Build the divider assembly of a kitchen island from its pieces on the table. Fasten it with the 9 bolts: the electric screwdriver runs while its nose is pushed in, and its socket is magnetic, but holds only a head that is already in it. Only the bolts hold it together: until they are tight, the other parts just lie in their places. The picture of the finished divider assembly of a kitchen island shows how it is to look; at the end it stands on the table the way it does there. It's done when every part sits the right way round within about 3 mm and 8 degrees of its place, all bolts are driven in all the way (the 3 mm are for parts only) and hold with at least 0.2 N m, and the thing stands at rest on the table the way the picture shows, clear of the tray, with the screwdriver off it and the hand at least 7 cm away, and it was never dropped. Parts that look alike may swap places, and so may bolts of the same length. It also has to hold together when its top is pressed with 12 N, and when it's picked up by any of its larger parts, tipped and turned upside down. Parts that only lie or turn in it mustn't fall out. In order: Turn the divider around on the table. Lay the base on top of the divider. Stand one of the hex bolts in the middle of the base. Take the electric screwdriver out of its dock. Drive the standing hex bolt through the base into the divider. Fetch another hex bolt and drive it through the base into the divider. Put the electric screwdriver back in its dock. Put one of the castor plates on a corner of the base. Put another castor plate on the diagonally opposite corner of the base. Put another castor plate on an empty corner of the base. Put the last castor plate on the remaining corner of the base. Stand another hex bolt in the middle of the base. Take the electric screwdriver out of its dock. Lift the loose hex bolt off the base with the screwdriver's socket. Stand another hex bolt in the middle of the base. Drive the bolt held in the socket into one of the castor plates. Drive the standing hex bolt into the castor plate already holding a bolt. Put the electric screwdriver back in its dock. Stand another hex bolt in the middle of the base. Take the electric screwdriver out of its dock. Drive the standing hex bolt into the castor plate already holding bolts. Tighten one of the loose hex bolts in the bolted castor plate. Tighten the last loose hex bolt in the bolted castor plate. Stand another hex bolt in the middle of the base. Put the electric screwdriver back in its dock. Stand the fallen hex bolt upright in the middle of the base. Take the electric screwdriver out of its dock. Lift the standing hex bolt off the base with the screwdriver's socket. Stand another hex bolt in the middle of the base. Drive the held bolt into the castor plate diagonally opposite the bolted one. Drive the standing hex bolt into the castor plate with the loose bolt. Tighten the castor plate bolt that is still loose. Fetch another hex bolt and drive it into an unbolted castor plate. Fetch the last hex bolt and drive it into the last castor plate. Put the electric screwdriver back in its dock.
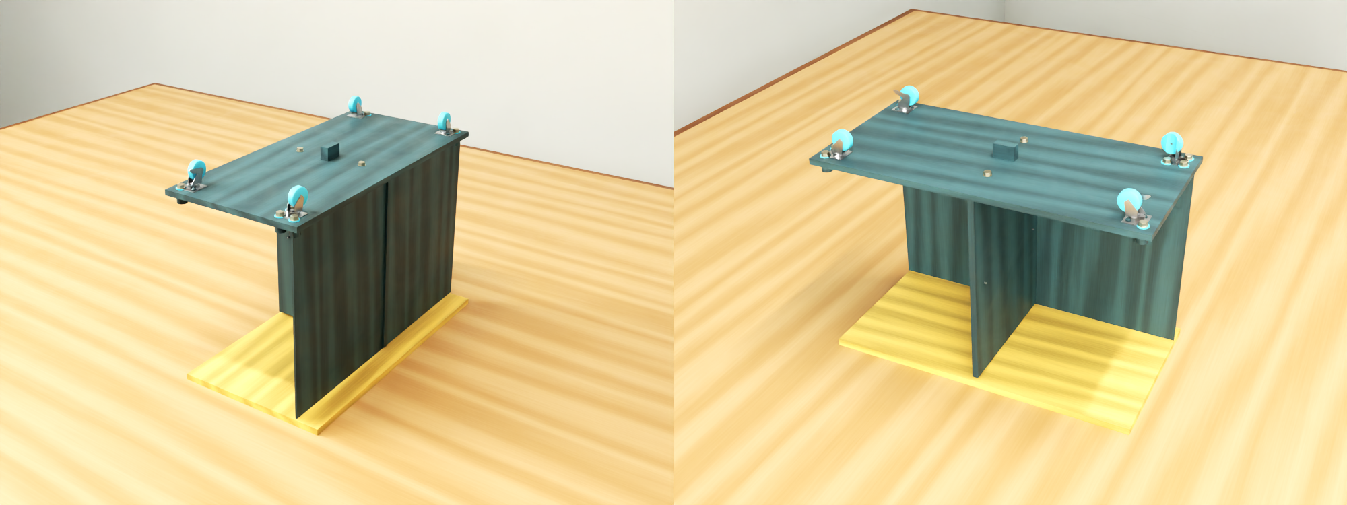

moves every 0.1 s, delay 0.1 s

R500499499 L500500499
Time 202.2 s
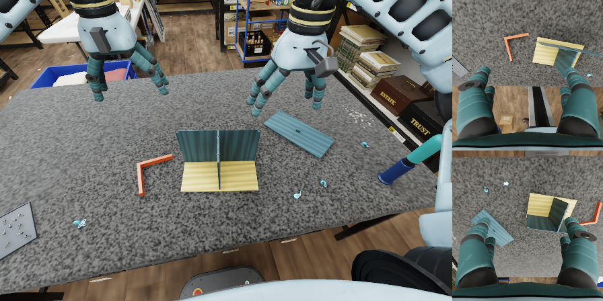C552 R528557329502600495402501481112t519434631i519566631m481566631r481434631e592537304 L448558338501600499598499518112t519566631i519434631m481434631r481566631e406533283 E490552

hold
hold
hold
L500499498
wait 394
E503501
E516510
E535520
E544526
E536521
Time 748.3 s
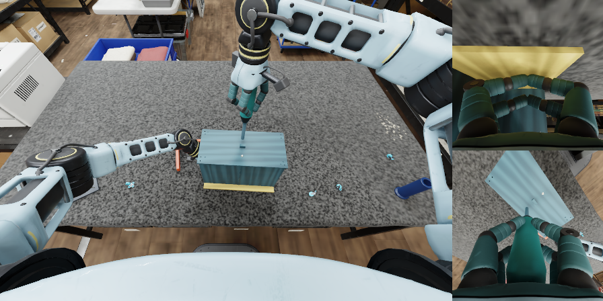C558 R511584339504600497429501430008t521489628i519513629m481506628r481492628e579538303 L498667337567574497505499600000t519505606i519494606m481494608r481506608e414585290 E500558

R500503500
hold
R499503499500501499500
hold
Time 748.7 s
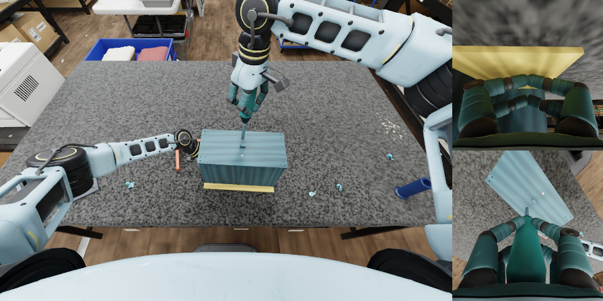C558 R511584339504600497429500430008t521489628i519513629m481506628r481492628e579538303 L498667337567574497505499600000t519505606i519494606m481494608r481506608e414585290 E500558

hold
hold
R500502500499500500500
R500503500
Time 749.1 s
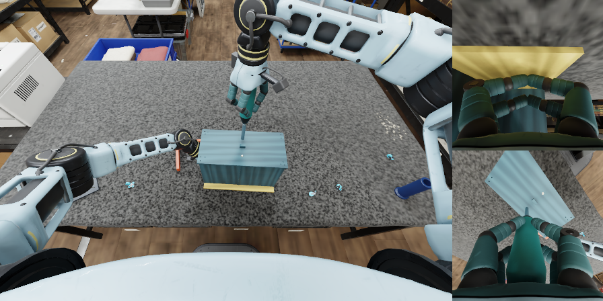C558 R511584338505600497428501430008t521489628i519513629m481506628r481492628e579538303 L498667337567574497505499600000t519505606i519494606m481494608r481506608e414585290 E500558

R500499500500500500500
hold
hold
hold
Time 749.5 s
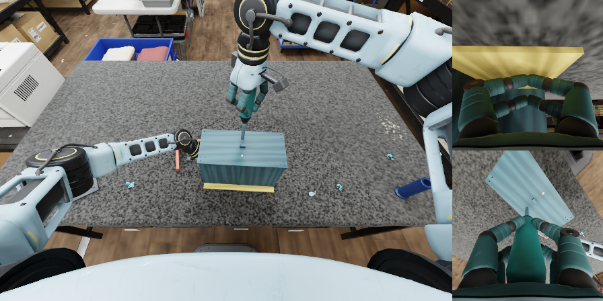C558 R511584338504600497428501430008t522489628i519513629m481506628r481492628e579538303 L497667337567574497505499600000t519505606i519494606m481494608r481506608e414585290 E500558

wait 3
R500494500499499500500
R499484500499498500500 L499505498
R503474499 L494500499499500498500
R508466499 L488495499
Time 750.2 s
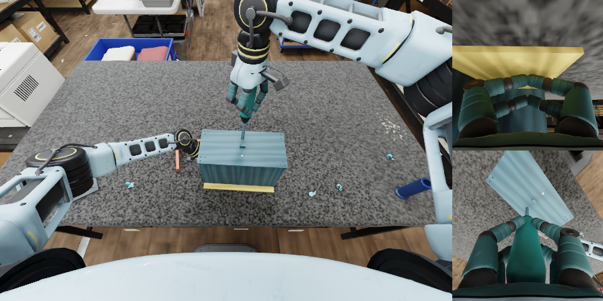C558 R511583338505600497429501430008t522489629i519513629m481506628r481492628e579537303 L497667337567574497505499600000t519505606i519494606m481494608r481506608e414585290 E500558

R521464498 L479490499
R535465497 L472486500
R549471494 L462482501
R560481493 L452481502m500505497
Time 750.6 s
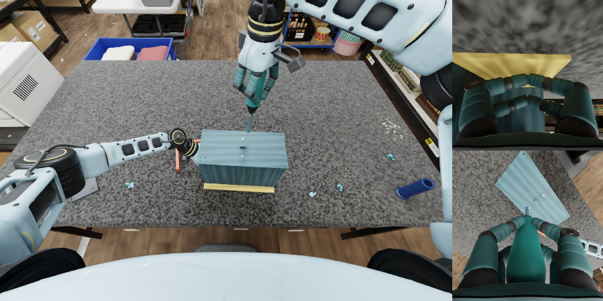C558 R516572338504600497430501429008t522489628i519513629m481506628r481492628e582533300 L492664336568573497505500600000t519506608i519494607m481494608r481506608e410584288 E500558

R566489492 L445480502
R569495493 L442479502
R570497493 L448477501500500509500i500503498m500504497r500496497
R570498493 L459474499501501522500t500501500i500501500m500501499r500500499
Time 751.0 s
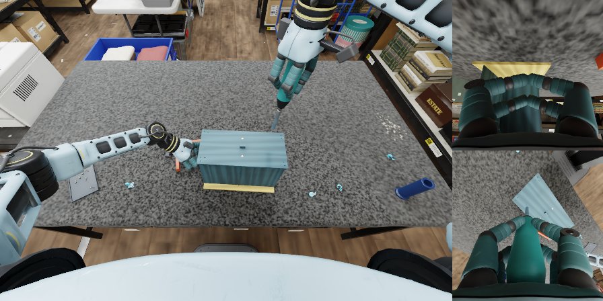C558 R536568336504600497430501429007t522489628i519513629m481506628r481492628e596534293 L476658337568573497505500600000t519506608i519494608m481494608r481506608e399579283 E500558

R570499492 L473471499502501534500t500504501i500495501m500496501r500505501
R568499492 L484470500502501540500t500503501i500496501m500497501r500504501
R559500493 L491472501503500539500t500504501i500494501m500495501r500505501
R546499495 L494477502503499533500t500503500
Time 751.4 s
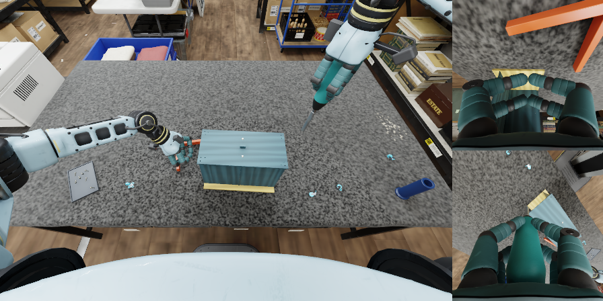C558 R557567334504600497430500429007t522489628i519513629m481506628r481492628e609537282 L464651337545589497506500600001t519509609i519492608m481492609r481509609e394568285 E500558

R530499497 L496484501502499523500
Li500499500
L498496500
hold
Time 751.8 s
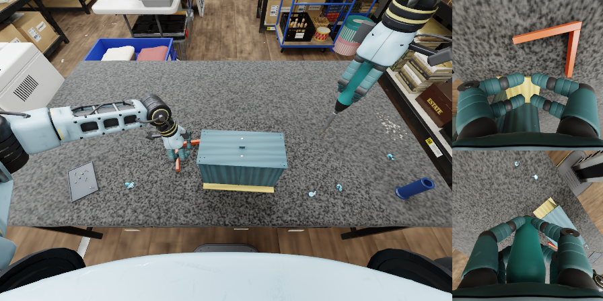C558 R569568334504600496430500429007t522489628i519513629m481506628r481492628e614538276 L461645338518598500505499600008t519512609i519488609m481488609r481512609e397561290 E500558

hold
hold
hold
hold
hold
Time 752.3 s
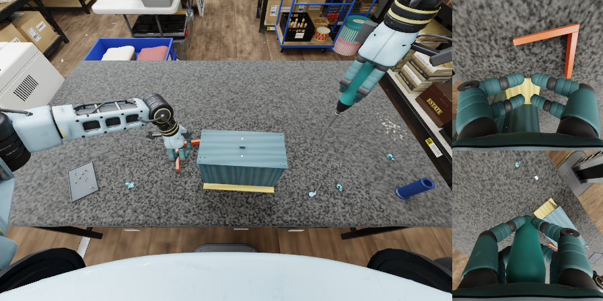C558 R570568334505600496430501429007t522489628i519513629m481506628r481492628e614538276 L461645338516599500505500600008t519512609i519488609m481488609r481512609e398561291 E500558

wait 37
R505499498
R516500495
R530501491
R545501486
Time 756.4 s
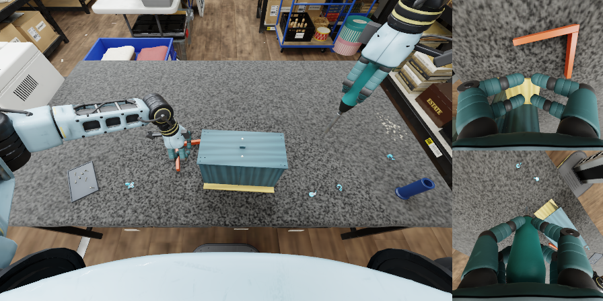C558 R572568333505600496430501429007t522489628i519513629m481506628r481492628e615539275 L461645338516599499505500600008t519512609i519488609m481488609r481512609e398561291 E500558

R555501483
R561502482
R563503481
R563503481
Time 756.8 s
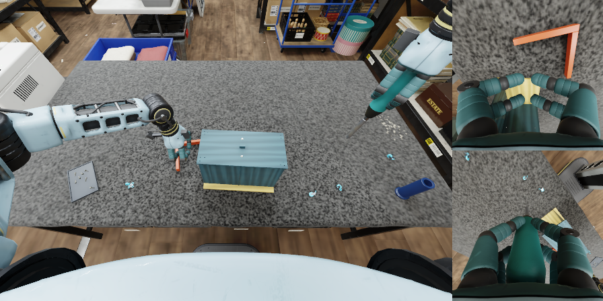C558 R589569329504600497430500429007t522489628i519513629m481506628r481492628e620541266 L461645338516599500505500600008t519512609i519488609m481488609r481512609e398561291 E500558

R564503480
R564503479
R564504479
R564503479500499499500
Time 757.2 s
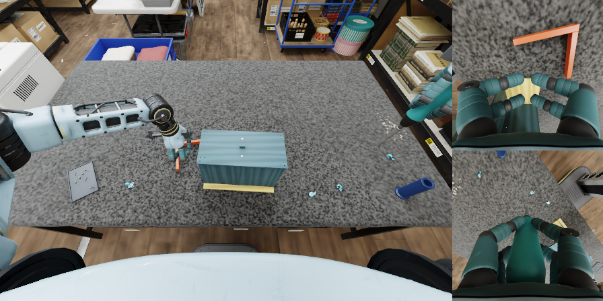C558 R610571323504600497430500429007t522489628i519513629m481506628r481492628e624544254 L461645338516599500505500600008t519512609i519488609m481488609r481512609e398561291 E500558

R564504480
R563505481
R561509482
R559515482
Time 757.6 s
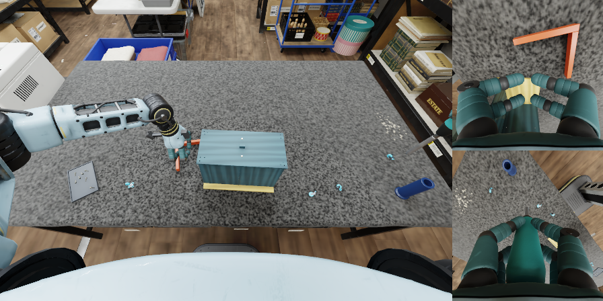C558 R631573317504600496430500428007t522489628i519513629m481506628r481492628e626545247 L461645338516599500505500600008t519512609i519488609m481488609r481512609e398561291 E500558

R557522482
R555529483
R553534484
R551537486
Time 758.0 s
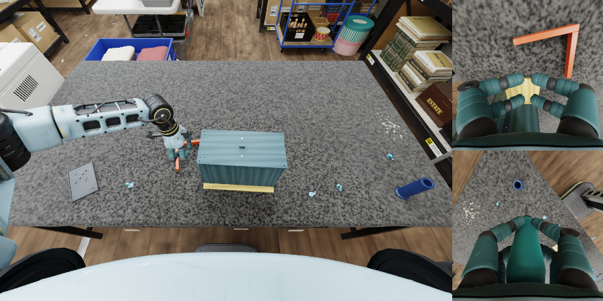C558 R649580312503600496430500428007t522489628i519513629m481506628r481492628e626546243 L461645338516599500505500600008t519512609i519488609m481488609r481512609e398561291 E500558

R545535488
R536529490
R524520492
R513510495
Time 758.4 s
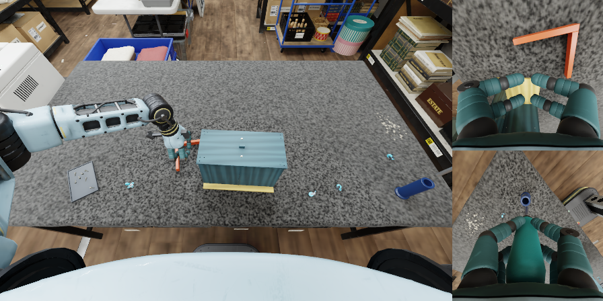C558 R663592309503600496430500428007t522489628i519512629m481506627r481492628e626547243 L461645338516599500505500600008t519512609i519488609m481488609r481512609e398561291 E500558

hold
R501499499500500499500
R499498499
hold
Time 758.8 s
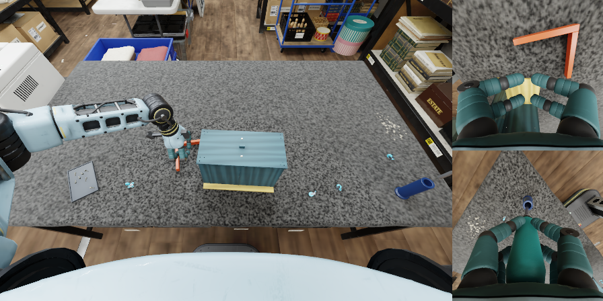C558 R666594308504600496430500428007t522489628i519512629m481506627r481492628e626547244 L461645338516599500505500600008t519512609i519488609m481488609r481512609e398561291 E500558

hold
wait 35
R499501499
R499510499
R499518498
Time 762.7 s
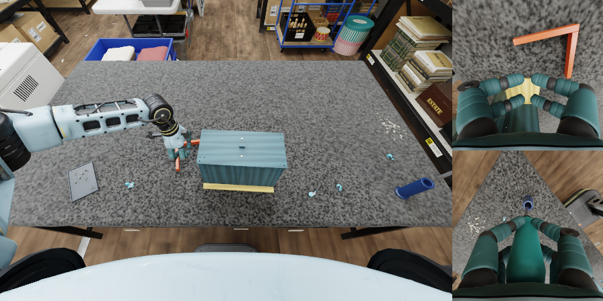C558 R666594308504600496430500428007t522489628i519512629m481506627r481492628e626547244 L461645338516599500505500600008t519512609i519488609m481488609r481512609e398561291 E500558

R498522497
R497521496501500500500
R497518497
R497515498
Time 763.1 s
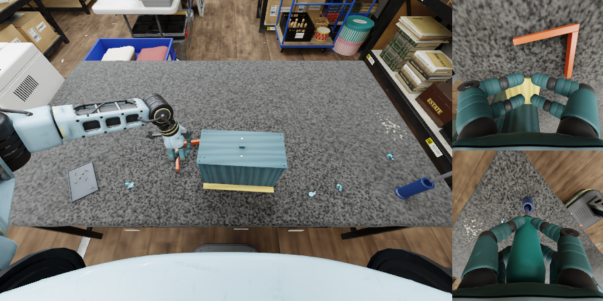C558 R666602308504600496430500428007t522489628i519512629m481506627r481493628e626548243 L461645338516599500505500600008t519512609i519488609m481488609r481512609e398561291 E500558

R497514498
R498515498
R499518498
R499522498
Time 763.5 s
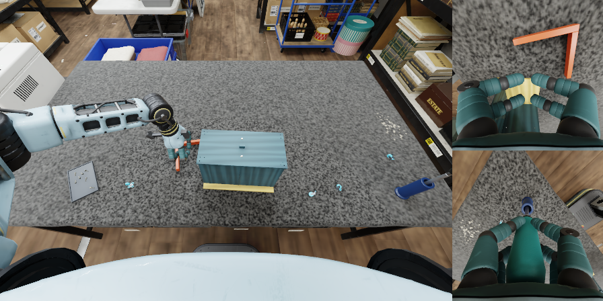C558 R665607308504600497430501428007t522489628i519512629m481506627r481493628e626548243 L461645338516599500505500600008t519512609i519488609m481488609r481512609e398561291 E500558

R499528498
R499533498
R499534497
R499532497
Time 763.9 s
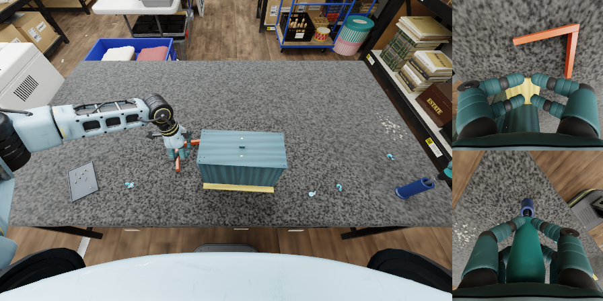C558 R665617308504600496430500428007t522489628i519512629m481506627r481493628e626549244 L461645338516599500505500600008t519512609i519488609m481488609r481512609e398561291 E500558

R499525497
R499516498
R498508498
hold
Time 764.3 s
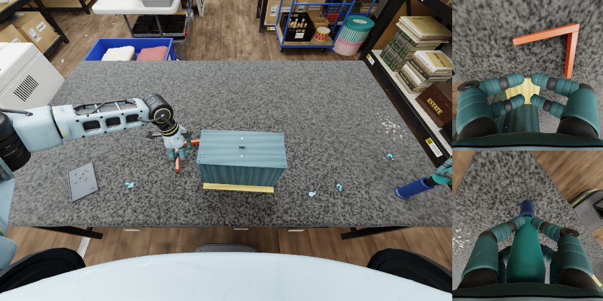C558 R665626307504600497430500428007t522489628i519512629m481506627r481493628e626551245 L461645338516599500505500600008t519512609i519488609m481488609r481512609e398561291 E500558

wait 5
R499498499
R498500500
R498501500
hold
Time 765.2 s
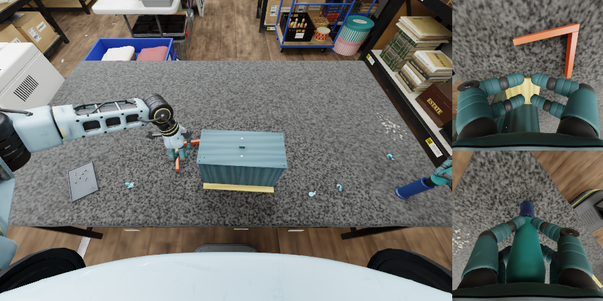C558 R665627307504600497430501428007t522489628i519512629m481506627r481493628e626551245 L461645338516599500505500600008t519512609i519488609m481488609r481512609e398561291 E500558

hold
hold
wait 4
R499499499
R499501498
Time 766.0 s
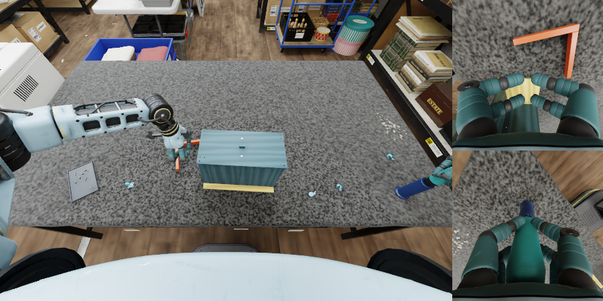C558 R665627307504600497430501428007t522489628i519512629m481506627r481493628e626551246 L461645338516599500505500600008t519512609i519488609m481488609r481512609e398561291 E500558

hold
hold
hold
hold
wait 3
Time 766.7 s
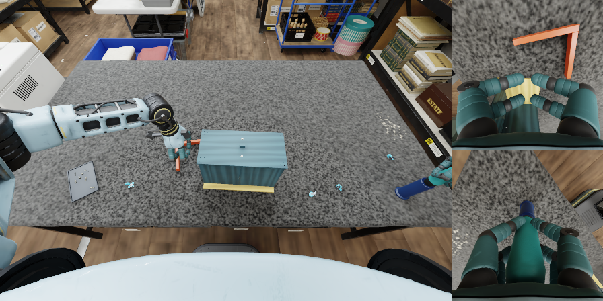C558 R665628307504600497430501428007t522489628i519512629m481506627r481493628e626551246 L461645338516599500505500600008t519512609i519488609m481488609r481512609e398561291 E500558

R499499499
R499501499
R499502499
hold
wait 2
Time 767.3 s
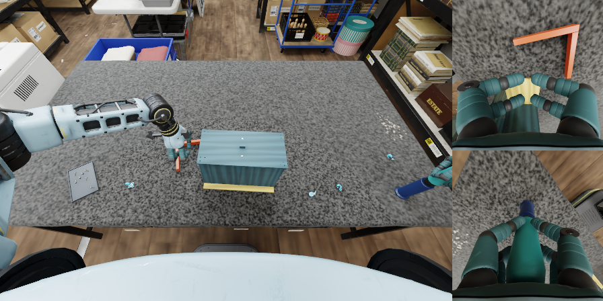C558 R665628307504600497430501428007t522489628i519512629m481506627r481493628e626551246 L461645338516599500505500600008t519512609i519488609m481488609r481512609e398561291 E500558

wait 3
R499502498t497521488i500468479m500474481r500527481
Rt497514493i500477487m500483489r500517489
Rt498497500i500498498m500504500r500497500
Rt498485502i500514502m500520503r500481503
Rt497482503i500517502m500524504r500478504
R500502499t497481503i500518503m500526504r500476504
Rt497489501i500509501m500513502r500479502
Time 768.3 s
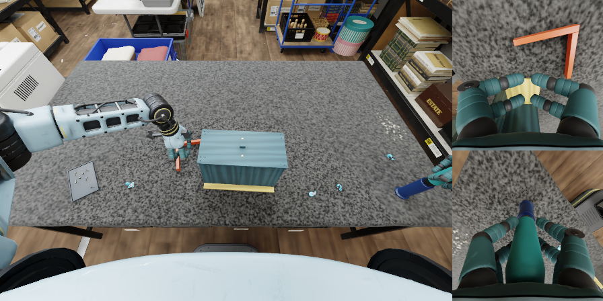C558 R665628307504600497430501428032t520475631i519524630m481522630r481479630e626551246 L461645338516599500505500600008t519512609i519488609m481488609r481512609e399561292 E500558

Rt499498500i500503500m500503500r500494500
Rt500496500i500506500m500505500r500495500
Rt500495500i500507500m500506500r500497500
Rm500506500
